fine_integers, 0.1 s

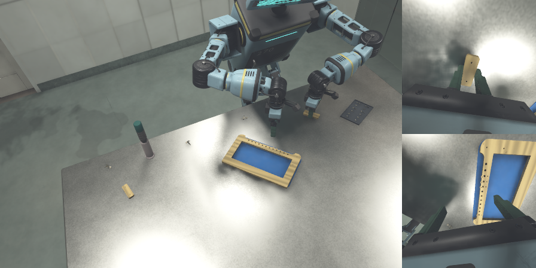R 530 -215 132, 1 -1 -100, 82 -57 1, 110. L 465 26 32, 0 0 -100, 62 -78 0, 27. Base. Camera 1363 -723 1197, -65 13 -75, 33 94 -12
52997,-21536,13205,27765,14525,56,11000,46508,2554,3157,29623,10366,-12,2656,0,0,0

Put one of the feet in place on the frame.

52993,-21533,13209,27767,14525,58,11000,46465,2464,5257,29640,10366,-36,0,0,0,0
